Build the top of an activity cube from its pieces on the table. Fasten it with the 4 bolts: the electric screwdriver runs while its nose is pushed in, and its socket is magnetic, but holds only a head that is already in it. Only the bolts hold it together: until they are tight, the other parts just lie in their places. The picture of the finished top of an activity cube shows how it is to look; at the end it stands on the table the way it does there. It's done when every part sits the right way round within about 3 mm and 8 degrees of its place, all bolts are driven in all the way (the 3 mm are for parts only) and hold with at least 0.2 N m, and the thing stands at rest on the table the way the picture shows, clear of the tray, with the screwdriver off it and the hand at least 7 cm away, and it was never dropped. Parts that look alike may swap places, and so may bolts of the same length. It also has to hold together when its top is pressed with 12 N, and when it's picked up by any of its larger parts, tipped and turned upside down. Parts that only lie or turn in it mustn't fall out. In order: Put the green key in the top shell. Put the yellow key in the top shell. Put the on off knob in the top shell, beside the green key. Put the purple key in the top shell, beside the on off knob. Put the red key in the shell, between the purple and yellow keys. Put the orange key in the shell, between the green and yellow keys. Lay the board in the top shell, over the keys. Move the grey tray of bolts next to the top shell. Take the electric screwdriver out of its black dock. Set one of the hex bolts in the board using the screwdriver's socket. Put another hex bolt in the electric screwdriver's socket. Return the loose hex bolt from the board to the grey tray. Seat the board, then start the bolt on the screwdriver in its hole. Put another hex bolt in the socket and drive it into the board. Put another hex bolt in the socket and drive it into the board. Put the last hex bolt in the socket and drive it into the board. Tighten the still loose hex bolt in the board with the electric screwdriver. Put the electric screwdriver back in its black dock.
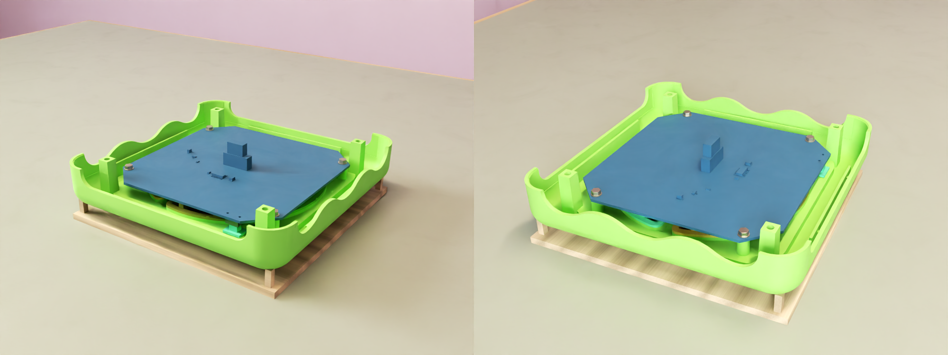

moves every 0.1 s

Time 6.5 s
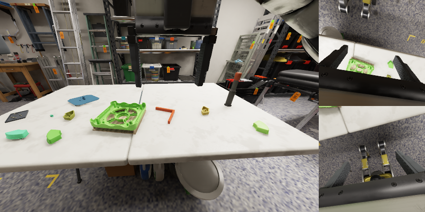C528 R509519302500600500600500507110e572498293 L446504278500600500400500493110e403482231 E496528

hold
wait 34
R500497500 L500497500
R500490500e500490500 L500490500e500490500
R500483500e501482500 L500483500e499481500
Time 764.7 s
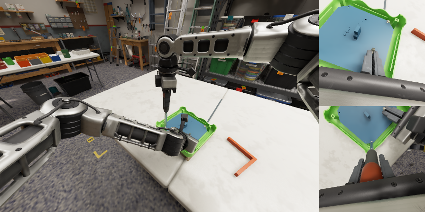C538 R511572342500600501511501401035e573511305 L539611327547566558578500437003e446549297 E494538

hold
hold
hold
hold
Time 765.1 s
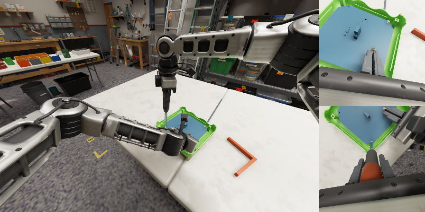C538 R511572342500600501511501401035e573511305 L539611327547566558578500437003e446549297 E494538

hold
hold
hold
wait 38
L500502501
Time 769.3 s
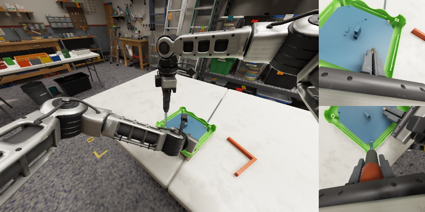C538 R511572342500600501511501401035e573511305 L539611327547566558578500437003e446550297 E494538

R501491499 L500493501502500498500
R504481498 L502481500505500495500
R514476491 L513473491512500490500
R526477482e528485486 L526472480519499486500
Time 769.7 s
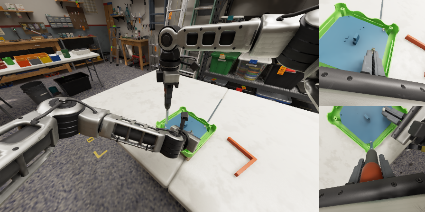C538 R514565340500600501511501401035e576508303 L542604326552557564577500437003e445551297 E494538

R534479477499500500500 L533474473522499483500
R537478476 L534476471521500482500
R537478476 L528481475518500485500
R536479476 L520486481513500489500
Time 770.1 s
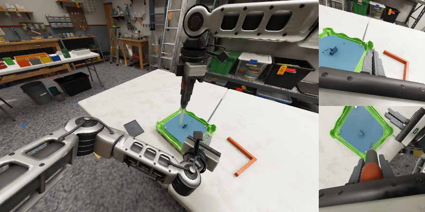C538 R529556330500600500511500401035e592504294 L555593314561521576578500437003e455564293 E494538

R536479476 L511493489507500494500
R537478475e533497473 L504498497503500497500
R537478475
R537479475 L500500499
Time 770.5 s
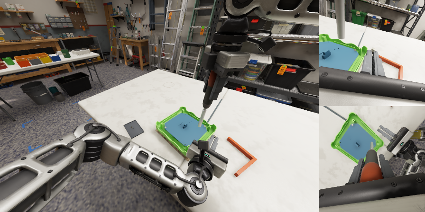C538 R545547319500600500511500401035e607504283 L558592312562512577578500437003e458566291 E494538

R534483477
R531488479
R520500487
R508511495
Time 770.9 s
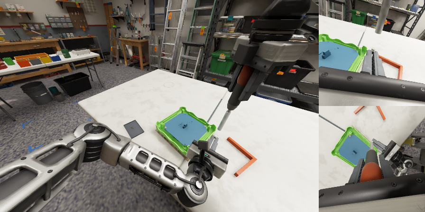C538 R558543311500600500511500401035e617508274 L558592311562512577578500437003e458566291 E494538

R502512500
hold
L500500500
hold
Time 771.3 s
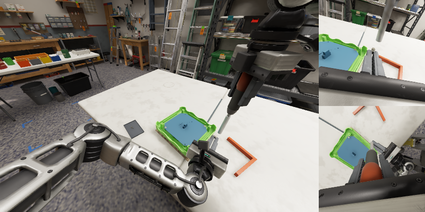C538 R559546311500600500511500401035e617509273 L558592312562512577578500437003e458566291 E494538

hold
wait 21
R497504500
R494510500
R495511500
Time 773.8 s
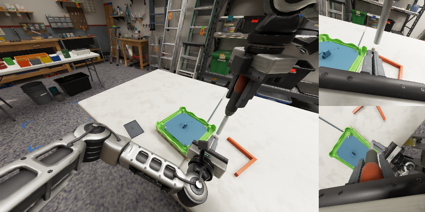C538 R557548311500600500511500401035e617509274 L558592312562512577578500437003e458566291 E494538

R497509500
R499506500
R500504500
R500504500
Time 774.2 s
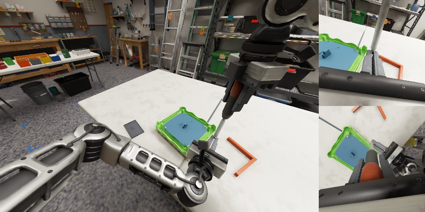C538 R557551311500600500511500401035e617510275 L558592312562513577578500437003e458566291 E494538

R500505500
R500506500
R500506499e501499498 L500497500501500500508
R500505499
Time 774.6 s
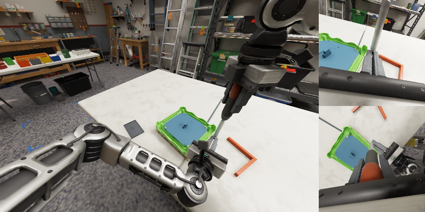C538 R557553311501600500511500401035e617510274 L558592312562514577578500437003e458566291 E494538

hold
R499502500
R500500500
hold
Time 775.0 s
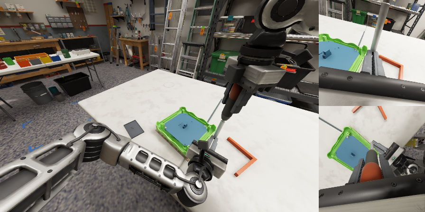C538 R557553311501600500511500401035e617510274 L558592312562513577578500437003e458566291 E494538

hold
hold
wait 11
R499498499
R499494499
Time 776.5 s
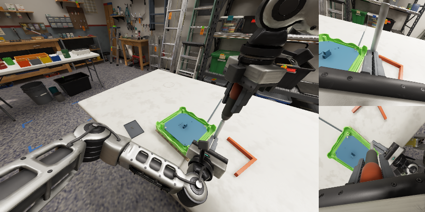C538 R557552311501600500511500401035e617510274 L558592312562513577578500437003e458566291 E494538

R499491499
R500489500
R502487500
R505488500
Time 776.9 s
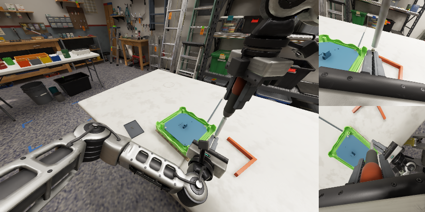C538 R557548311500600500511500401035e617509274 L558591312562512577578500437003e458566291 E494538

R505491500
hold
L500501500
hold
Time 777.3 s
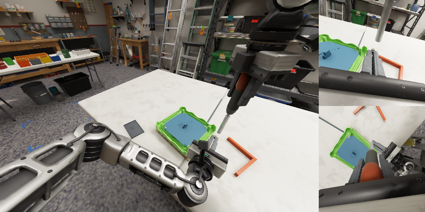C538 R558546311500600500511500401035e617509274 L558592312562513577578500437003e458566291 E494538

hold
hold
hold
hold
